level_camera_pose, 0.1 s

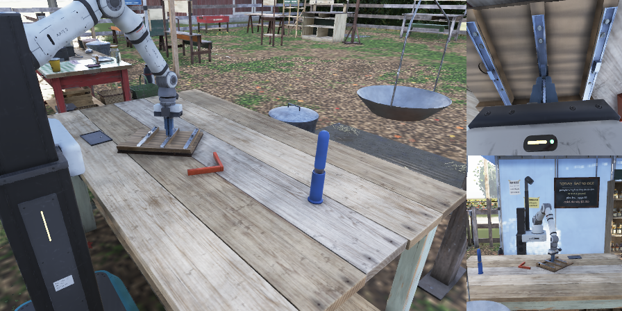R -277 522 1308, -1 99 -12, 99 0 -12, 5. Base. Camera 578, 0 44 90, 100 0 0
R431630577499599488599500488005 B500500500

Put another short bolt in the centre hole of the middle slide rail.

R431631577499599488599500488000
